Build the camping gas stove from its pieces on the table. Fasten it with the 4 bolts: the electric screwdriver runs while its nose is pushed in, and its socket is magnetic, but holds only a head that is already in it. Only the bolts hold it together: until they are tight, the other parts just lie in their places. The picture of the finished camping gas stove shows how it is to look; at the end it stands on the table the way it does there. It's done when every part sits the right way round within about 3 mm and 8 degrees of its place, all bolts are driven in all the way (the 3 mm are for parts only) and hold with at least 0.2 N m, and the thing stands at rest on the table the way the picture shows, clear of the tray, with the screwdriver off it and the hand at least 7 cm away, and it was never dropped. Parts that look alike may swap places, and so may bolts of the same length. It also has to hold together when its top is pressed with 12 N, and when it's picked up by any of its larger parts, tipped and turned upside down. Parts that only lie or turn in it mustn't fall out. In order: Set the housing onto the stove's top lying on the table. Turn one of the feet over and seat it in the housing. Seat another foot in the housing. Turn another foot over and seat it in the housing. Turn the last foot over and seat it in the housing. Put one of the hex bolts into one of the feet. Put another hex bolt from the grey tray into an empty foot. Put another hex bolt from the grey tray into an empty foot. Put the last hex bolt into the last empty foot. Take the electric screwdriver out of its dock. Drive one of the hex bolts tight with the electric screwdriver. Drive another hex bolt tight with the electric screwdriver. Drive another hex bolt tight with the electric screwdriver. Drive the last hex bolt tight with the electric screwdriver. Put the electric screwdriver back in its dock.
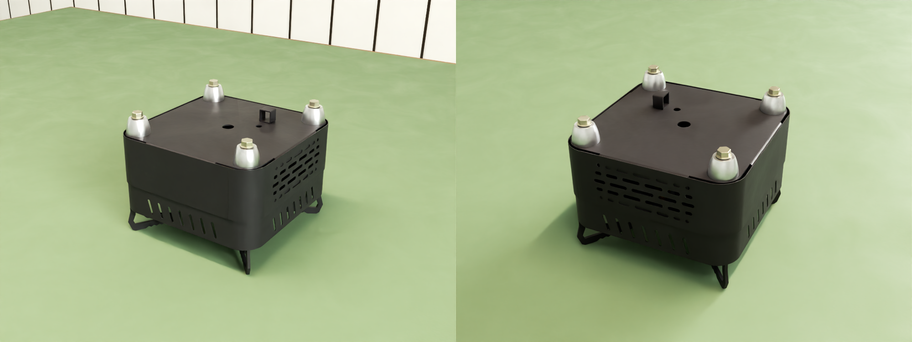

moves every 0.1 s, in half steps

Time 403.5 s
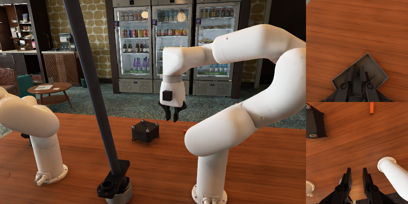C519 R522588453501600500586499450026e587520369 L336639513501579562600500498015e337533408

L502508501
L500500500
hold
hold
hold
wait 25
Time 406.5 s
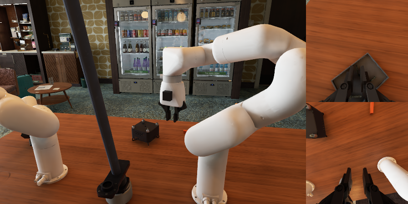C519 R522588453501600500586499450026e587520369 L336639513501579562600500498015e337534408

L500500500500500500485
hold
hold
hold
hold
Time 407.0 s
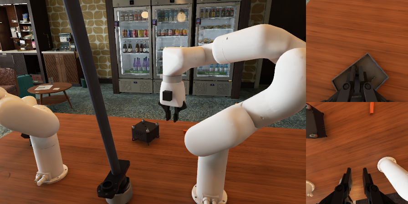C519 R522588453501600500586499450026e587520369 L336639513501579562600500498008e337533408

hold
hold
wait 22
L500498500
L500494500
L502486501
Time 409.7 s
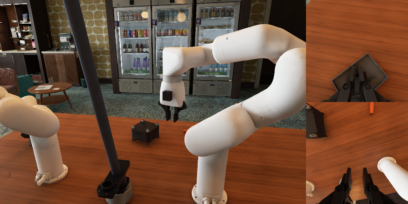C519 R522588453501600500586499450026e587520369 L336638513501579562600500498008e338533408

L509476501499500497500
L519470499496498495500
L535466500491498492500
L551464500488496489500
L571472502484496484500e666402564
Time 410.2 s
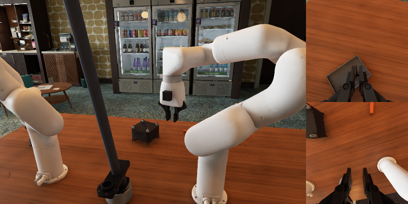C519 R522588453501600500586499450026e587520369 L345628513504582557600494502008e359513416

L588486500479496481500
L604494496474494478500
L602488499475492479500
L605484503473492479500
L603482506473492479500
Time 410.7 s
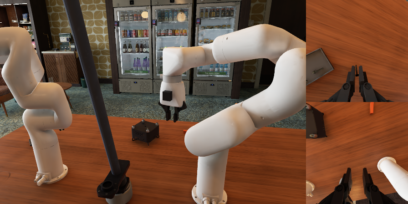C519 R522588453501600500586499450026e587520369 L372626514517592536596477513008e388505420

L601482505472492481500
L602478508472492481500
L602478504471490483500
L600478498472492484500
L605480491472492484500
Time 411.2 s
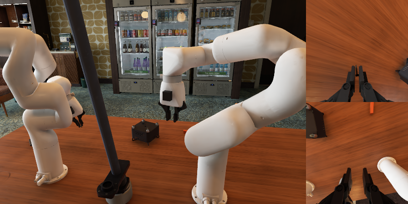C519 R522588453501600500586499450026e587520369 L400621514529595513590468529008e393505419

L604480489471492486500
L604478484470490485500
L600478484469490486500
L603478486469492486500
L601480489469492489500
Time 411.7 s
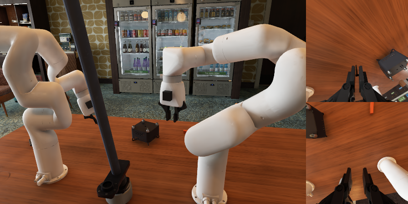C519 R522588453501600500586499450026e587520369 L427616509540591489583469547008e393504425

L602480492469492489500
L602480495468492491500
L603480498467492493500
L605480499467492493500
L598482499469492494500
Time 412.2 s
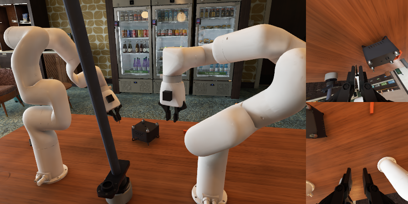C519 R522588453501600500586499450026e587520369 L455611507547581466577481561008e395504441

L586490499472494496500
L574498497477496496500
L555508497481496496500
L535512500489496496500
L521516500494498499500
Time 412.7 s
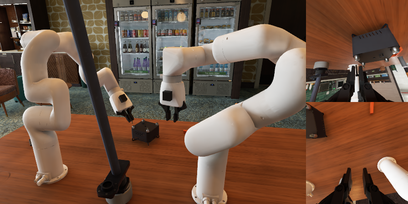C519 R522588453501600500586499450026e587520369 L470612507551573454574490566008e398507456

L509514501
L503512499
L500506500
hold
hold
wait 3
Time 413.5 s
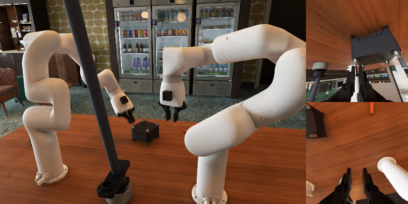C519 R522588453501600500586499450026e587520369 L471615507550573454574491566008e399507458

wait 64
L499502502498500499500
L499504502
L499506502498500499500
L502506501
L500508500
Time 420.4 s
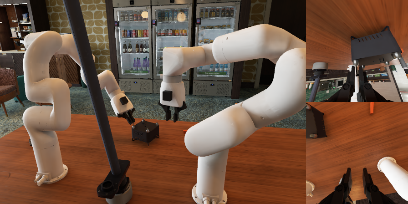C519 R522588453501600500586499450026e587520369 L471616507551572453574491566008e399508460

L500510500
L500512500
L500510500
L500510500
L500510500
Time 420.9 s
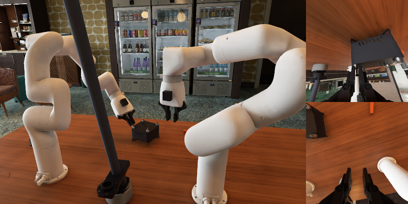C519 R522588453501600500586499450026e587520369 L471618507551572453574491566008e400509461

hold
L500500500
hold
hold
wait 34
L500500500500500500515
